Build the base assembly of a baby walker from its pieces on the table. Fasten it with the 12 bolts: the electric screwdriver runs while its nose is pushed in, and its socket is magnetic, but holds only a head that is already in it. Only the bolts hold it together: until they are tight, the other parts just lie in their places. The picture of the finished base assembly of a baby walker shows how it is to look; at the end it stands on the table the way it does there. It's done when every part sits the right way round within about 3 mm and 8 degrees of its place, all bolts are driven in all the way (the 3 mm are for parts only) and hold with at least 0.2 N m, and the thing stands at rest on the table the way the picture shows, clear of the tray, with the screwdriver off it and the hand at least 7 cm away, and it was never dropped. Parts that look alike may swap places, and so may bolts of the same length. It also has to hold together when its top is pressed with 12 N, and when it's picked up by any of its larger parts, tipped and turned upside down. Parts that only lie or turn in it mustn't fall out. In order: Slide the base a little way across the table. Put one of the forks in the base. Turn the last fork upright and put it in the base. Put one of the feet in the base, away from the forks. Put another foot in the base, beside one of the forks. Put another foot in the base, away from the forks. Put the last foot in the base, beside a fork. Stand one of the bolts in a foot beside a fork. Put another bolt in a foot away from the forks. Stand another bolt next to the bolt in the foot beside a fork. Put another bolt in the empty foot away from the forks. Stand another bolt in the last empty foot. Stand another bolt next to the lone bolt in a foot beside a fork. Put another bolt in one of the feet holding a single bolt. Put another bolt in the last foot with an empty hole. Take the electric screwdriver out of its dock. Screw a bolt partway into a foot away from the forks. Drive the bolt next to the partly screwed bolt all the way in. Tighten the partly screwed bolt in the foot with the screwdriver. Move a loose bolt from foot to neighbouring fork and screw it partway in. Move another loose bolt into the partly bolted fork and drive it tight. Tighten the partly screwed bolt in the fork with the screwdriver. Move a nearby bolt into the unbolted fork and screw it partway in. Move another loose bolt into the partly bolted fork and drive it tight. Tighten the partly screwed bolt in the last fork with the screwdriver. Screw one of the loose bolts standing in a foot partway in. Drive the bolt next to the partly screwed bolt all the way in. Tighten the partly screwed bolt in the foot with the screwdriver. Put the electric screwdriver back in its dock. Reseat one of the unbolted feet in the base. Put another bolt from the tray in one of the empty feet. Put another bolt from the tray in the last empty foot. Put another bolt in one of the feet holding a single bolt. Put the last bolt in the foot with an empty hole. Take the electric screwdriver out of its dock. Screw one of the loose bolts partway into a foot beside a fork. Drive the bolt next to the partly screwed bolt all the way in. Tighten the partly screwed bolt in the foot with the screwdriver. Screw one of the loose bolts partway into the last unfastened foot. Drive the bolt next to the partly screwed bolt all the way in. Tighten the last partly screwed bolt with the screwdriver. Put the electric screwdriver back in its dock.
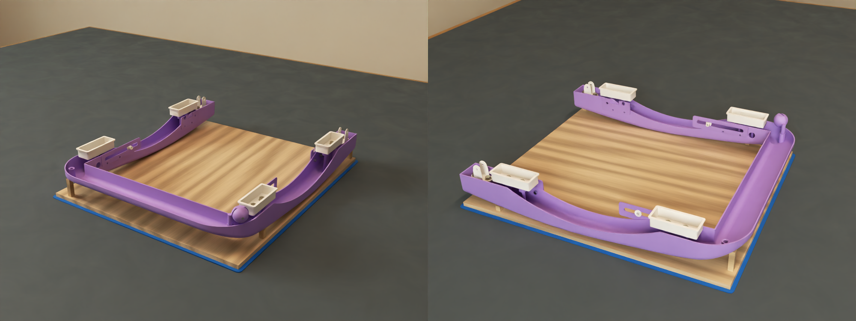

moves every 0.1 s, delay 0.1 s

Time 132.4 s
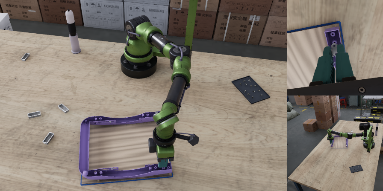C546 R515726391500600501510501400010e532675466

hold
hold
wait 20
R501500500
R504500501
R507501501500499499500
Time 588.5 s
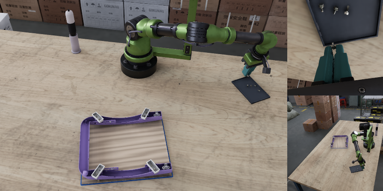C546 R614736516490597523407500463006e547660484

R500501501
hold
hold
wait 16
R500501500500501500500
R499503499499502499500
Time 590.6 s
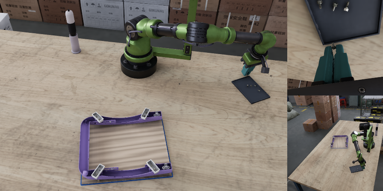C546 R614737517491597524407500464006e547660484

R499504499
R500504499499501499500
R499503500499500500500
R499502500
hold
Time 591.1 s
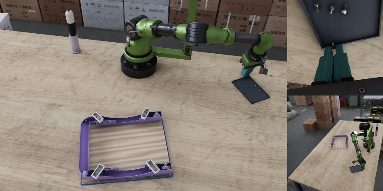C546 R614739517492597522406500466006e547660483

hold
hold
Re501492506
R501500500500500500515
R500500500500500500505
hold
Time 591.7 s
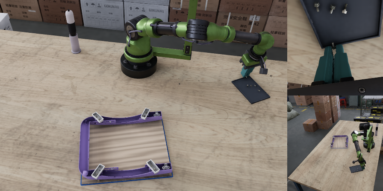C546 R614739517492597522406500466006e547658485

hold
R500500500500500500497
hold
hold
hold
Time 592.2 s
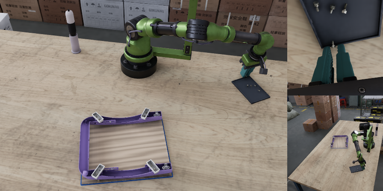C546 R614739517492597522406500466011e547658485

R500500500499500499497
R500500500498500499500
R500500499495499498500
R500500500491498497500
R499500501488497495500
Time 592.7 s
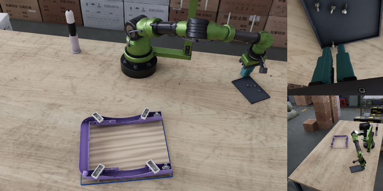C546 R614739517494598518406501465011e547657485

R499500500487497495500
R500501499490498496500
R500501500494499497500
R500500500497499499500
hold
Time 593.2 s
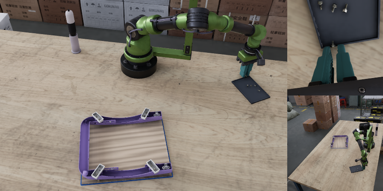C546 R614739517501600500408501462011e547650490

hold
hold
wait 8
R500500500499500500500
R500500501
hold
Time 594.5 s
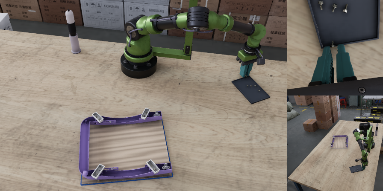C546 R614739516501600498408500461011e547650491

hold
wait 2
Re500496504
R500500500500500500497
R500500500500500500507
R500500500
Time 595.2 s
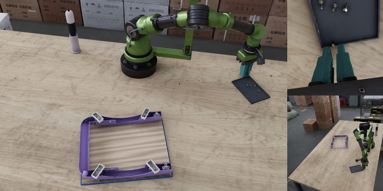C546 R614739517501600498408500461011e548649492

hold
R500500500500500500497
hold
R500500500500500500497
hold
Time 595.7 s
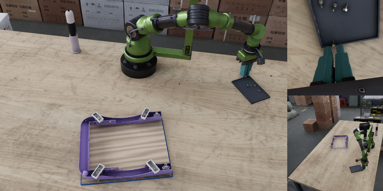C546 R614739517501600498408500461006e548649492

hold
hold
R500500500500500500507
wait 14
R500499500
R500496499
